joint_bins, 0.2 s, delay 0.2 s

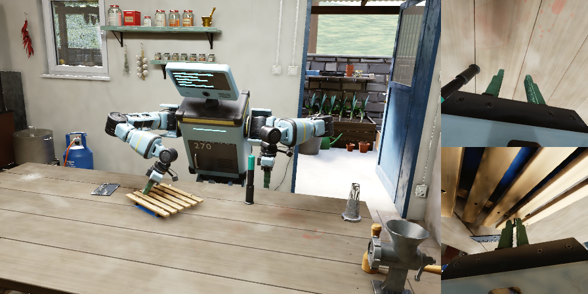R joints 128 33 -115 120 -105 99 -24, 439 -232 59, 14 -51 -85, 93 36 -7, 8. L joints 145 66 -110 117 -80 88 139, 449 332 172, 0 0 -100, 100 0 0, 44. Torso joints 357. Base. Camera 1818 453 691, -94 -22 -26, -24 97 3

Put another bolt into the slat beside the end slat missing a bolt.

128 128 128 128 128 128 128 55 128 128 128 128 128 128 128 101 128 128 128 128
